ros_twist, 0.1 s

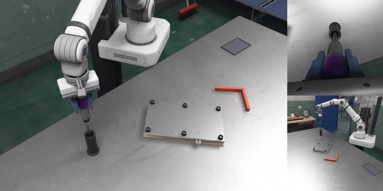R 85 -647 1006, -1 0 -100, -74 -67 0, 34. Base. Camera 449 -1152 1651, -22 67 -71, 95 31 0

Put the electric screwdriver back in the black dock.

twist: {linear: {x: 0.006, y: -0.007, z: -0.168}, angular: {x: 0.00, y: 0.00, z: 0.00}}
gripper: {position: 0.000}
cmd_vel: {linear: {x: 0.000, y: 0.000}, angular: {z: 0.00}}
